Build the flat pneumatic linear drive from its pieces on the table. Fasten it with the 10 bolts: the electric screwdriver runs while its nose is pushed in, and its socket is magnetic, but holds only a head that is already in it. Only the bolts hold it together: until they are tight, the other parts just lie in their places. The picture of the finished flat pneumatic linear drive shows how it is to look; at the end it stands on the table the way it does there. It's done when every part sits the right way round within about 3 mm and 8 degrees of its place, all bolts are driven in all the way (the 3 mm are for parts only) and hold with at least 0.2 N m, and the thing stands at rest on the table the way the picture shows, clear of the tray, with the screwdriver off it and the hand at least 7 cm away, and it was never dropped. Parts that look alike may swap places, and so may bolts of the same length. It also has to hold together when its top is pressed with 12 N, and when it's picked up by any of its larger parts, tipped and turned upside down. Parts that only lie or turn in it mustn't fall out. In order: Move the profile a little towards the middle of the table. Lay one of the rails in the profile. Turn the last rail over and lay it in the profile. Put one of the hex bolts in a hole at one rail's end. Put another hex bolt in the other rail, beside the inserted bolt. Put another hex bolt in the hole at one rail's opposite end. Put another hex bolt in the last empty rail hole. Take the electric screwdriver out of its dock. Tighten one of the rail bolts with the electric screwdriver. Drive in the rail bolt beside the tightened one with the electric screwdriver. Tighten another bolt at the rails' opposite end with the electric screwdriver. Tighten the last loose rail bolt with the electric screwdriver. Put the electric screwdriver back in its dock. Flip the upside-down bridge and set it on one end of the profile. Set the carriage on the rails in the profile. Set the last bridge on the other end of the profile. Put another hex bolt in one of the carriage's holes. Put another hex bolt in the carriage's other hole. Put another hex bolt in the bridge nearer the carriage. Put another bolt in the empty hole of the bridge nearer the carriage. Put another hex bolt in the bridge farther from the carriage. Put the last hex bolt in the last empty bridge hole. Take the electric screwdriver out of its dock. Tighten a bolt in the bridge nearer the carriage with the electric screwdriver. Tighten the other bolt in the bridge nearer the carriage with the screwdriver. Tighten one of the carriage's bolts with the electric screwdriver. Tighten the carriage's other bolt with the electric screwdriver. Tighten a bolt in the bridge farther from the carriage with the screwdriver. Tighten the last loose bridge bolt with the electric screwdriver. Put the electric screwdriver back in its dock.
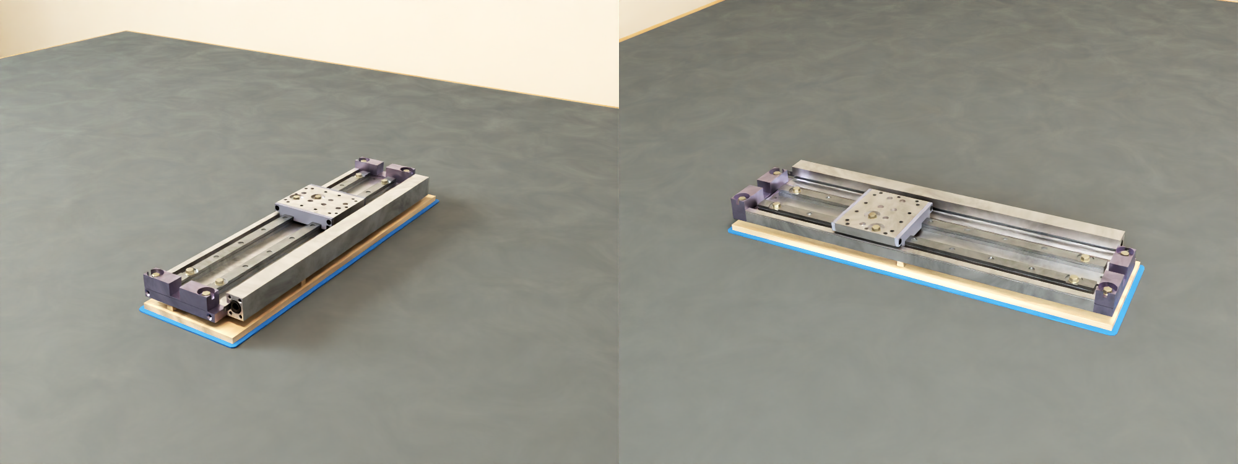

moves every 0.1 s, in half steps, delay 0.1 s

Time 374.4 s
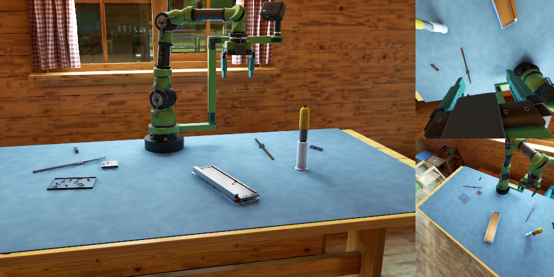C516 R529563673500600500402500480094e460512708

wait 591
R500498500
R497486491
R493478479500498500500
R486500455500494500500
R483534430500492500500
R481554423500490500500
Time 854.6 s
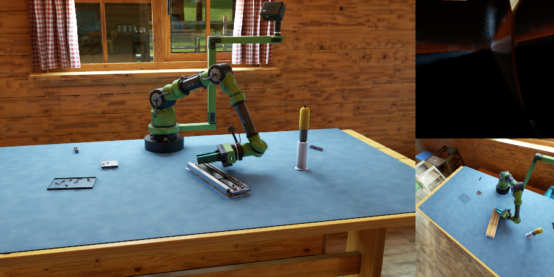C516 R490633638402515486514504401014e512559670

R475468488500500492516
R451468475502502482500
R428474464502504473500
R417480461502504470500
R416486462503502469500
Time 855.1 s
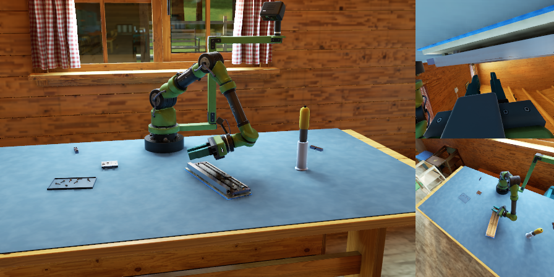C516 R480626633405528488514504401030e501546667

R419492459502502467500
R420494458500504469500
R416496459502504470500
R411498463502502470500
R411498472502502470500
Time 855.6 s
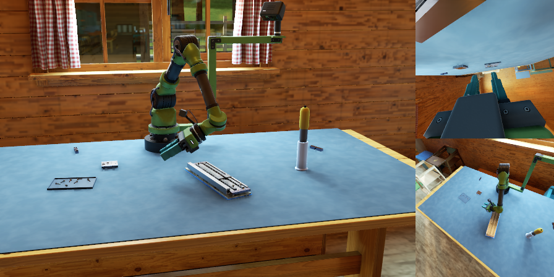C516 R457624621417555492511503401030e478531665

R413498476502502470500
R413504479500502472500
R413508479500502472500
R411510483500500472500
R408510486500500475500e435494508
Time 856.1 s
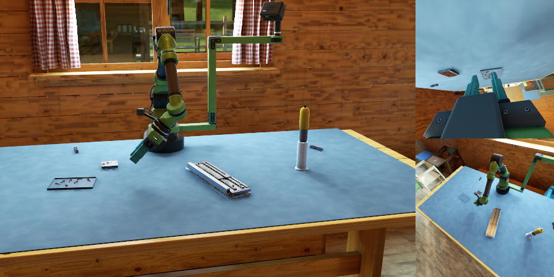C516 R433625613435576495510502401030e459525669

R404512487500502475500
R401512484500502475500
R403512486499502476500
R407514487500502477500
R407514487500500477500
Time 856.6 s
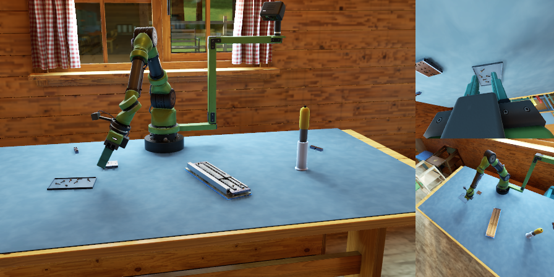C516 R407628609456590497509501400030e442526669

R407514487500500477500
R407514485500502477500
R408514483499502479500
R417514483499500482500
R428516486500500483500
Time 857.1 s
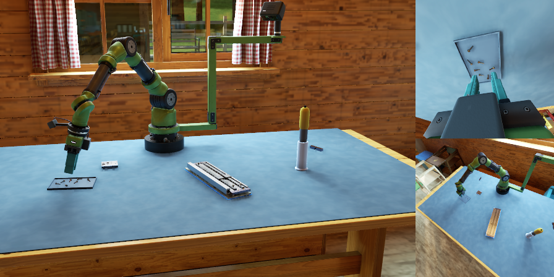C516 R384632605474596499507501400030e421536666

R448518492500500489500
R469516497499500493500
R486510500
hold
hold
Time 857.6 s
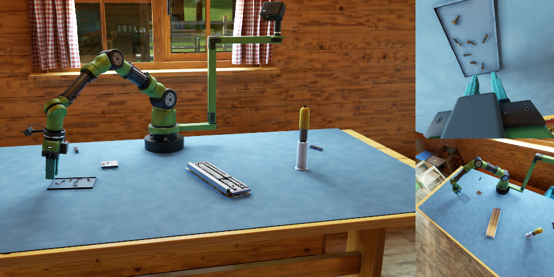C516 R369636602486599499507500400030e411545663

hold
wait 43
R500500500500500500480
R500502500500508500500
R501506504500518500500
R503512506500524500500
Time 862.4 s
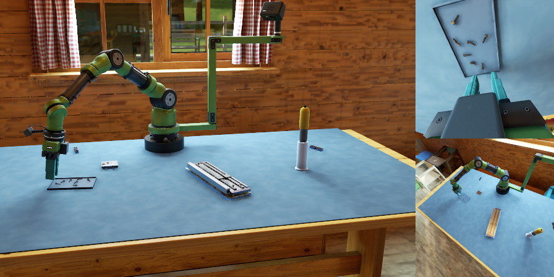C516 R369636602485599499504500400030e411545663

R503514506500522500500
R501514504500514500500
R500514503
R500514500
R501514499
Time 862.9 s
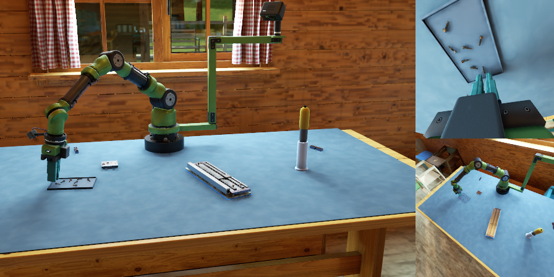C516 R369640603485599501489500401010e412546662

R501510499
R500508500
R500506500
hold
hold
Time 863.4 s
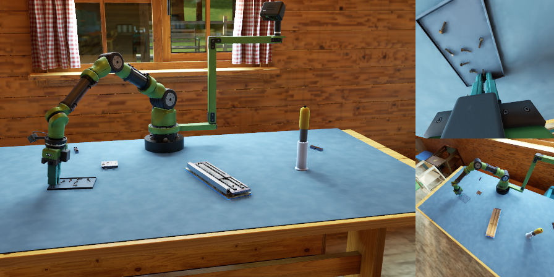C516 R369642603485599501489500401010e411548661

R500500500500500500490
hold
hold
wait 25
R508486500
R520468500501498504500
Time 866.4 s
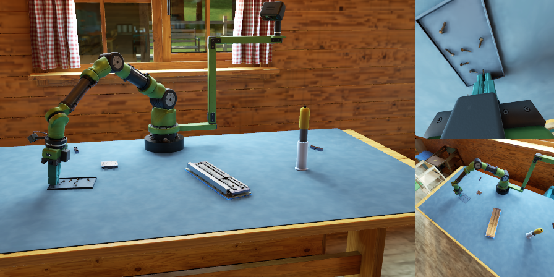C516 R369642603485599501489500401006e411548661

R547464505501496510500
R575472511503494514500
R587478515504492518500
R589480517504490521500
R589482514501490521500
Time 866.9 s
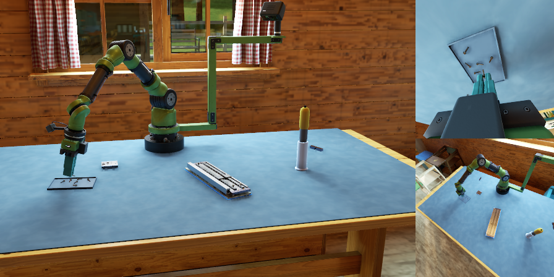C516 R384635606475597501494500400006e424535664

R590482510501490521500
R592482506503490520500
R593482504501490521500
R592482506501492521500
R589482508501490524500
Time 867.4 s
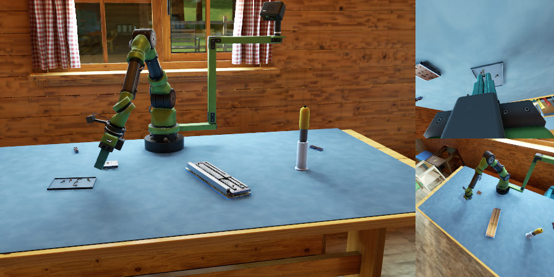C516 R409629609456590498504500400006e444526667

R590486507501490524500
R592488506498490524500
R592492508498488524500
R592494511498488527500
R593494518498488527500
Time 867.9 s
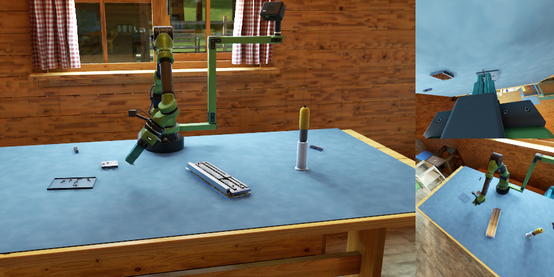C516 R435626611437577491514500401006e461525669

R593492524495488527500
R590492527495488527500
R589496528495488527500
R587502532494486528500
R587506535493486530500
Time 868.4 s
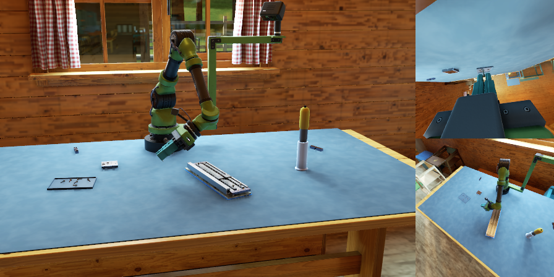C516 R460624619421558479526501403006e479529670

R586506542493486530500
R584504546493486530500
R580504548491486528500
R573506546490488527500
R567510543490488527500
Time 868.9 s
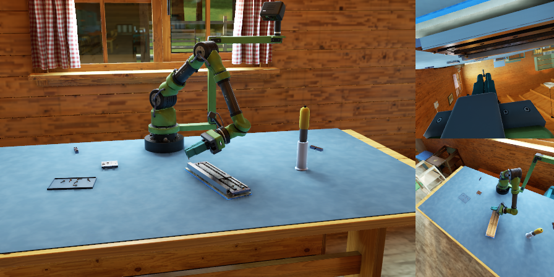C516 R483625631412532464539501408006e501540674

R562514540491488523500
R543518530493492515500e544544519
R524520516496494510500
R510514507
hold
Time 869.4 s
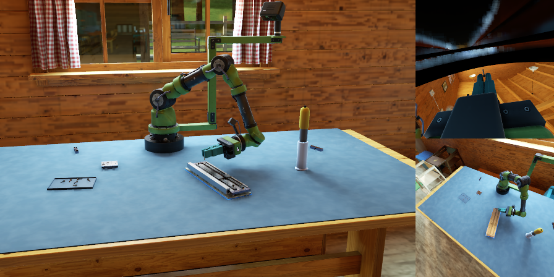C516 R497629641412513454547502411006e515552682

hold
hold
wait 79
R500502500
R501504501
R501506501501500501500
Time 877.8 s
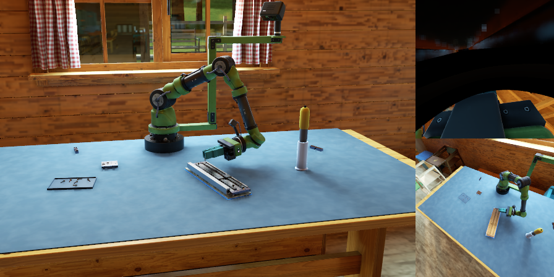C516 R497630641412512454547502412006e516553682

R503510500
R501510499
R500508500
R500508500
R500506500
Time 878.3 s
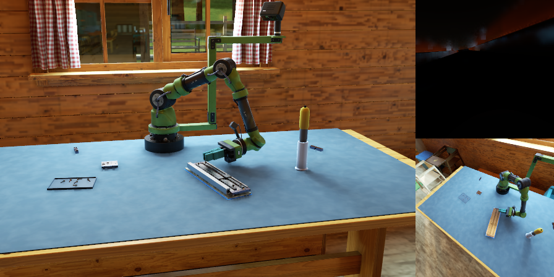C516 R497632641412512454547502412006e517555681

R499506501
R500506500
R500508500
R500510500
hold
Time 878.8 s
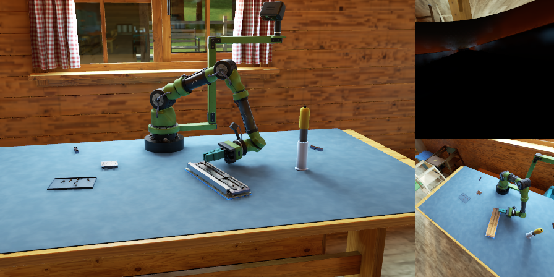C516 R497632641412511454546502411006e517556681

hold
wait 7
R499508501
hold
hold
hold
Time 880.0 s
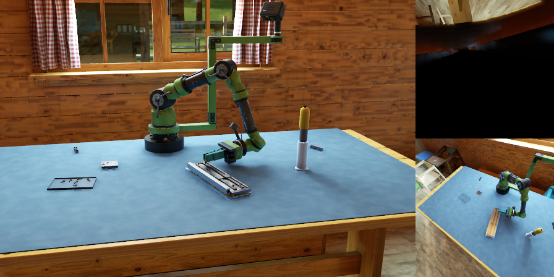C516 R497632641412511454547502412006e517556681

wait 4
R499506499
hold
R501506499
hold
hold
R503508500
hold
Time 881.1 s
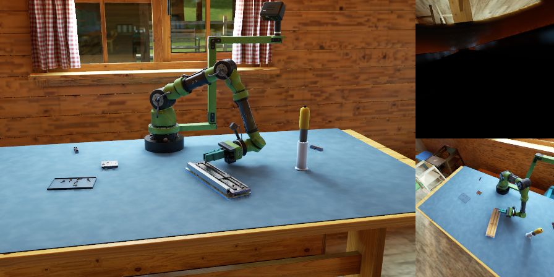C516 R497632641412511454546502411006e517556681

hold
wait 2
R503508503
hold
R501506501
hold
